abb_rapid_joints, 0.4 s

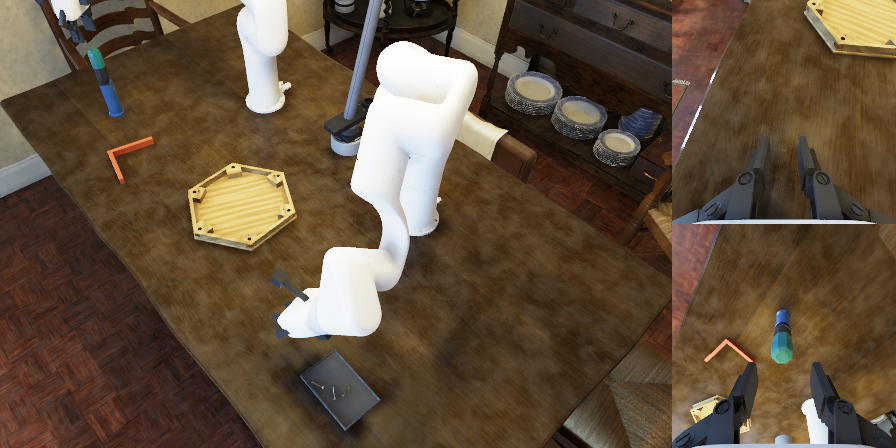R joints -7 -1 -27 108 0 72 18, 451 -603 285, 1 0 -100, -80 -60 0, 56. L joints -16 19 -9 121 51 65 -137, 521 386 97, 13 -68 -72, -98 -19 0, 30. Camera 828 887 1084, -42 -48 -77, -75 66 0
T_ROB_R: MoveAbsJ [-7.4,-0.8,-27.3,108.3,-0.4,72.1,18.3], vmax, fine, tool0;
T_ROB_R: g_MoveTo 56.1;
T_ROB_L: MoveAbsJ [-16.1,19.3,-9.0,121.2,51.5,65.1,-137.3], vmax, fine, tool0;
T_ROB_L: g_MoveTo 29.7;

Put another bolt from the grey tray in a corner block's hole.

T_ROB_L: MoveAbsJ [-29.9,36.0,-10.5,103.9,56.6,81.6,-144.8], vmax, fine, tool0;
T_ROB_L: g_MoveTo 35.9;
